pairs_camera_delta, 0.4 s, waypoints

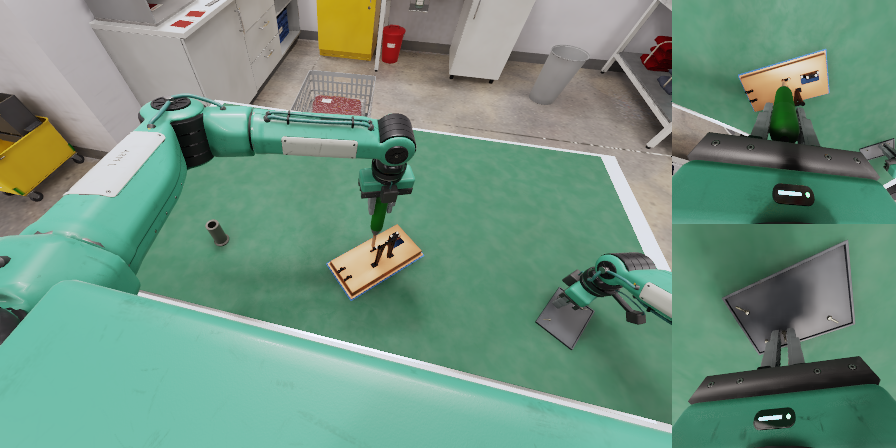R 625 217 771, 0 57 82, -86 42 -29, 10. L 108 -39 678, 1 55 84, 99 -10 5, 33. Base. Camera 773, 0 -57 -82

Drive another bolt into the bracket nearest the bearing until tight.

R: position x=+0 y=+1 z=+0 rotation rx=+0.0 ry=+0.1 rz=+0.3 grip=-10 | L: position x=+0 y=-1 z=-1 grip=-10
